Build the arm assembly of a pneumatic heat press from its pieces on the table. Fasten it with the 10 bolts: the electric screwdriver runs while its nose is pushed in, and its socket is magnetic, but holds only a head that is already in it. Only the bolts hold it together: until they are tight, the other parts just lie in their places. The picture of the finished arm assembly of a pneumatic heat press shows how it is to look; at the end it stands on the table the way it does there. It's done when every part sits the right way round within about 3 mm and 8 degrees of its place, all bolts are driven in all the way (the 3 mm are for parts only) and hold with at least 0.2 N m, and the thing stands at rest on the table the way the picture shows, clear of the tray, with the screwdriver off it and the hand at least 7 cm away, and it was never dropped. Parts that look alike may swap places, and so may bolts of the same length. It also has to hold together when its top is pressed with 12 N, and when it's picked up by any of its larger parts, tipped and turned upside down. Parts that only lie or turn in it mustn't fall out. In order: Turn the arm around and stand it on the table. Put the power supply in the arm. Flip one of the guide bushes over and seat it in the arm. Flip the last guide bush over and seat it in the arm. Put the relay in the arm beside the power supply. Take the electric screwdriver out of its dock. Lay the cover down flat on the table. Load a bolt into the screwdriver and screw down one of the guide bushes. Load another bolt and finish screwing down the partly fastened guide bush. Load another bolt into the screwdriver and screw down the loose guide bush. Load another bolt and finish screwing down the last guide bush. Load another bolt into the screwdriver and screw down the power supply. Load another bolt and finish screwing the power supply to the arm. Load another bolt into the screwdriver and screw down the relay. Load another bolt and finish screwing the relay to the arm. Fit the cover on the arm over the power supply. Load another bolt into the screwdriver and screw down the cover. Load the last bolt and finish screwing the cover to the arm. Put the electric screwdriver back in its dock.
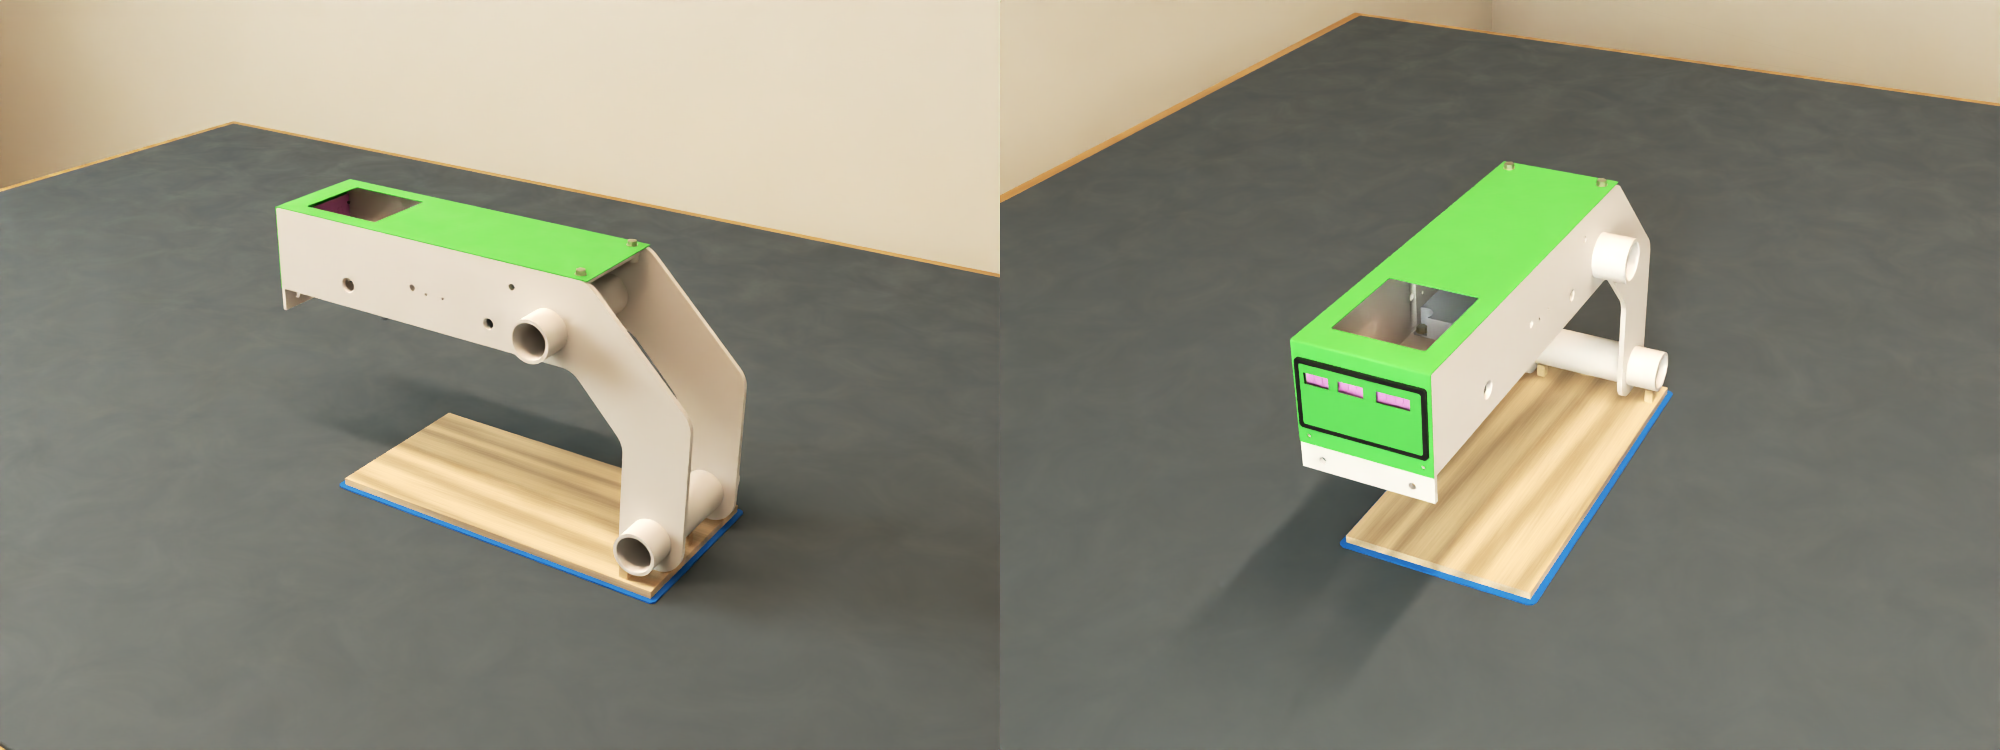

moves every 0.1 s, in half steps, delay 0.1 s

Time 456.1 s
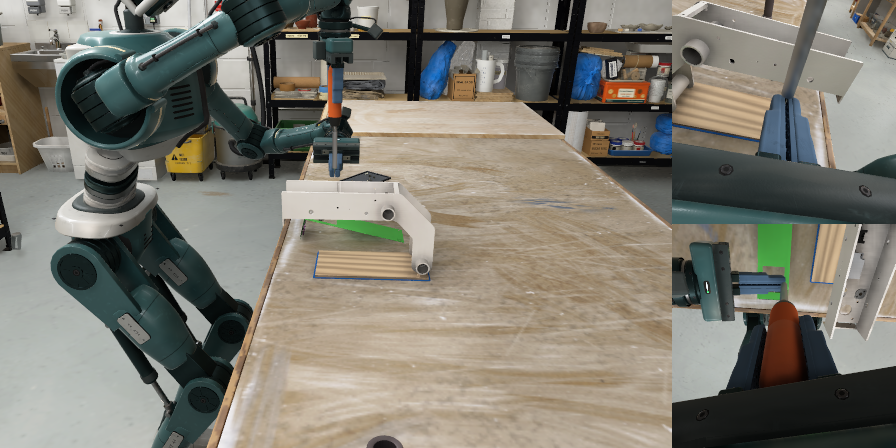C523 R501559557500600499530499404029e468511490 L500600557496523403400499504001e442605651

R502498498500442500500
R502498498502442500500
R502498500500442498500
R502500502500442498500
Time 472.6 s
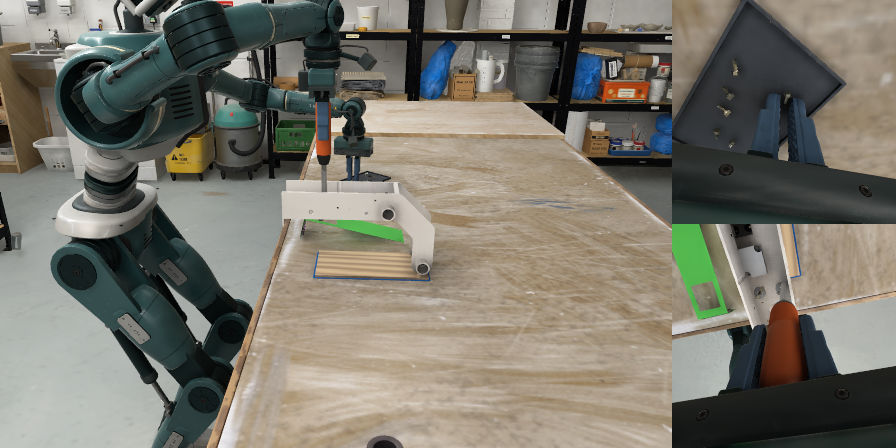C523 R495569517500600499496499400029e455517454 L514639665500600501404500528009e441578677

R500504500
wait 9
R500502500
R500500500 L500502498500500500491
R500498500
hold
hold
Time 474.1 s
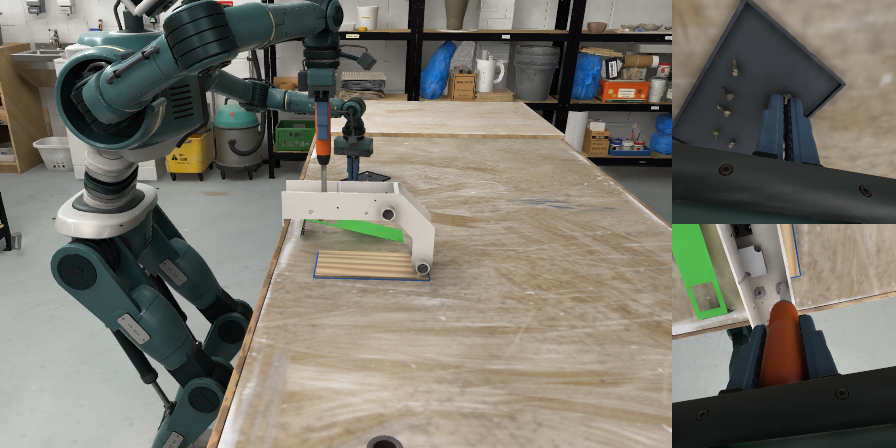C523 R495569517500600499496499400029e455517454 L514639665500600501404500528002e441578677

R500500500
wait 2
R500502498 L500500500
L500492498
R502502498 L500472496498500500500
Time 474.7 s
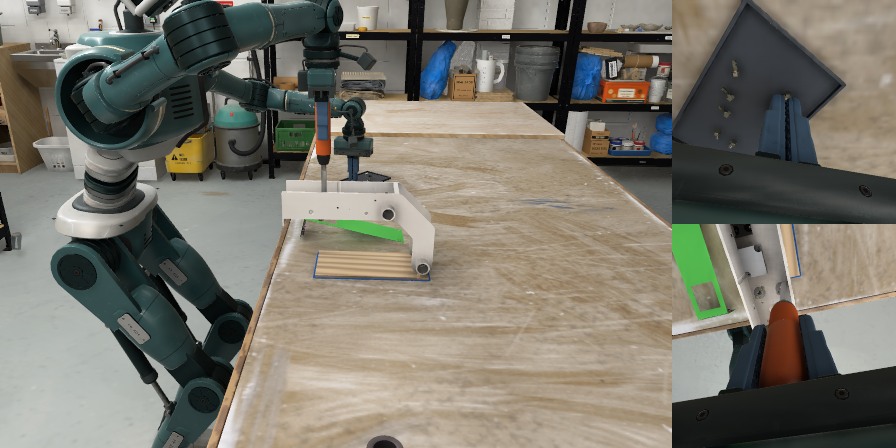C523 R495569517500600499496499400029e455517454 L514639664500600501404500528002e441577677

R504502500 L498450486492498500500
L494438462482496502500
R500502502 L491438434472494502500
L487446412464494504500e498506498
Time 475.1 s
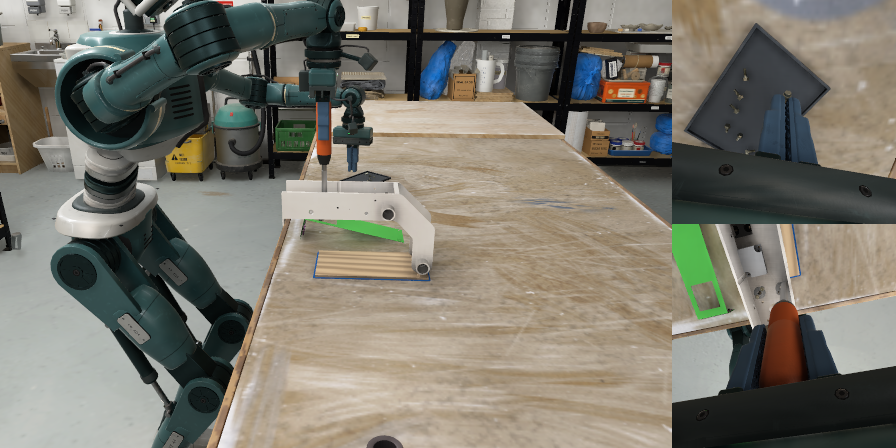C523 R496569517500600499496499400029e455517454 L513627656500599489403503525002e440575679

R500504502 L485454400462494504500
R500504500 L483460392462494506500
R500506498 L483464388460494506500
L483468386460494506500
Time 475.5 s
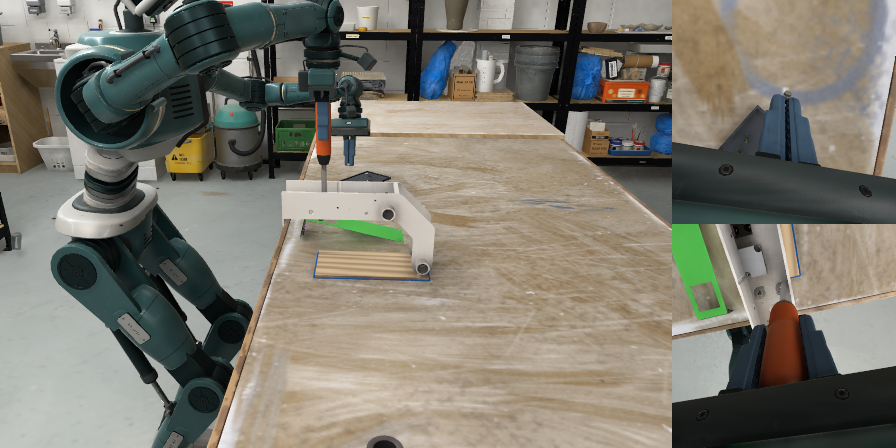C523 R495569517500600499496499400029e455517454 L510619634498592462402506519002e440578677

L485470386460494504500
L485472390460494506500
L485472392462494506500
L485472394462494506500
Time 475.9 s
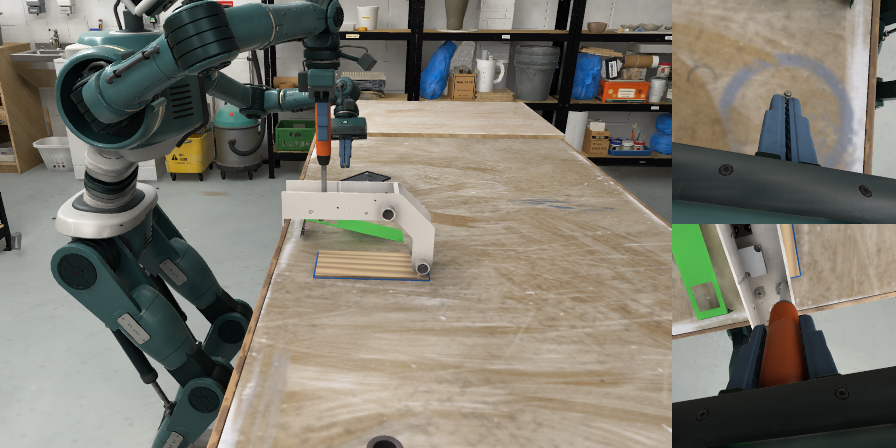C523 R495569517500600499496499400029e455517454 L506613610497578438401507513002e441583674

L485474392462494508500
L485474388460496508500
L485474388462496506500e504550456
L485472388462496508500
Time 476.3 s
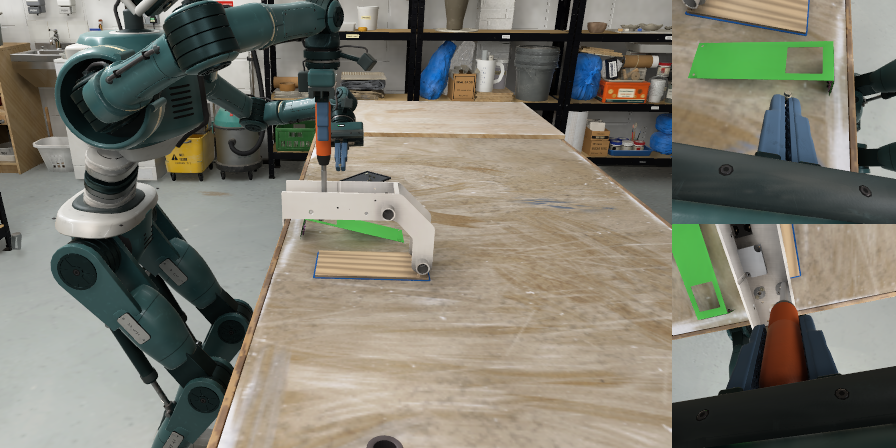C523 R495569517500600499496499400029e455517454 L503607586496557418400505508002e442592667

L487472392462496508500
L489474394460496508500
L491480404464498508500
L493486422472498506500
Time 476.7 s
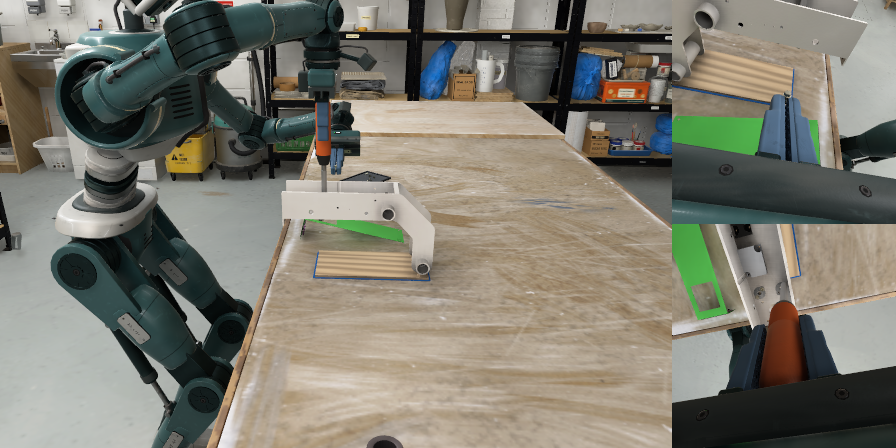C523 R495569517500600499496499400029e455517454 L500602563495532406400500505002e442602655

L495492448482498504500
L496496476
hold
L502500500500500500500
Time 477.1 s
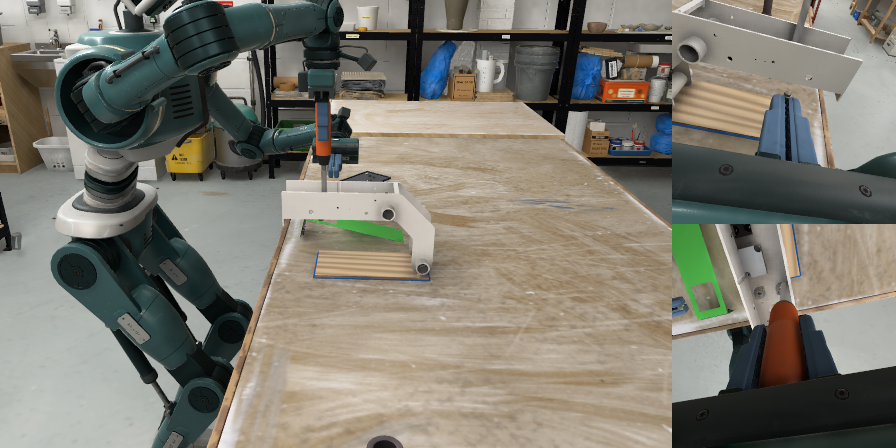C523 R495569517500600499496499400029e455517454 L499601557495525403400499504002e442605651

hold
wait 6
R502500500
R502498500
R502496500
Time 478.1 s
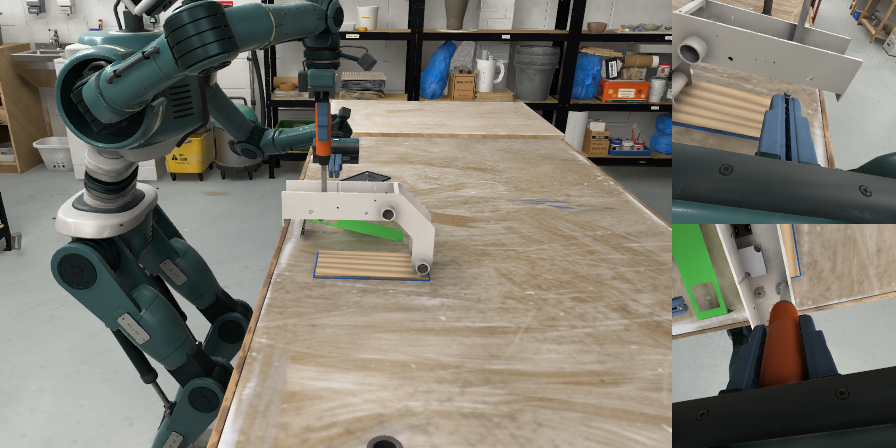C523 R496569517500600499496499400029e455517454 L499601556495525403400499505002e442605651

R500492500
R500490500
R500490500
R500494500
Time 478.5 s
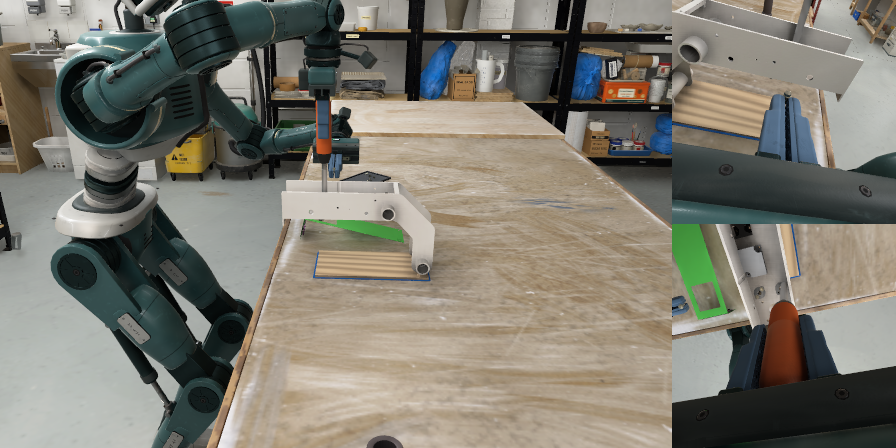C523 R496568517500600499496499400029e455517454 L500601556495525403400499505002e442605651

hold
hold
hold
hold
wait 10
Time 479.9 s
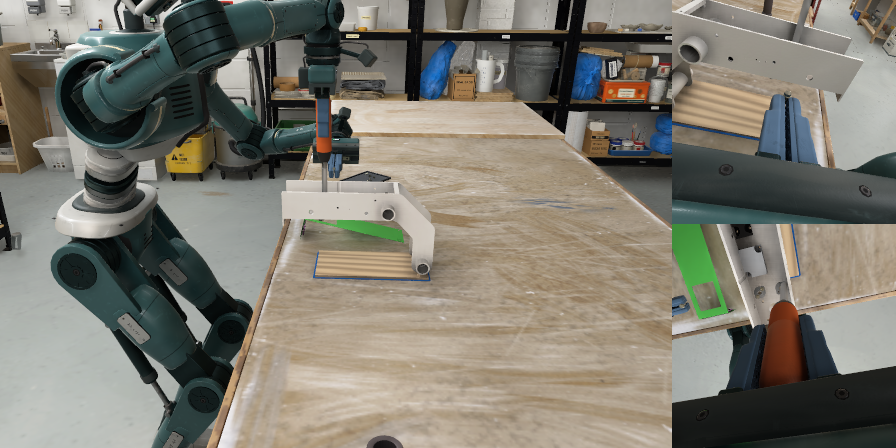C523 R496567517500600499496499400029e455517454 L500601556495525403400499505002e442605651

hold
hold
hold
hold
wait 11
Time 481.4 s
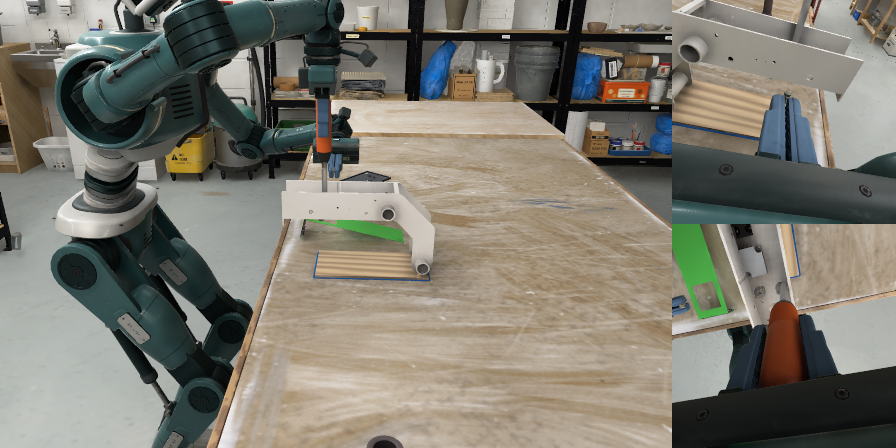C523 R496567517500600499496499400029e455517454 L500601556495525403400499505002e442605651

hold
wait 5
R498500500
R498502502
R498504502
